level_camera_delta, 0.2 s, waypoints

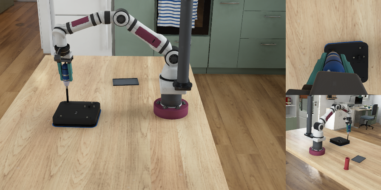R -359 725 1815, 3 99 16, 98 0 -20, 34. Camera 893, 0 41 91, 100 -1 0

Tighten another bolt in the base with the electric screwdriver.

R500485496500499500466
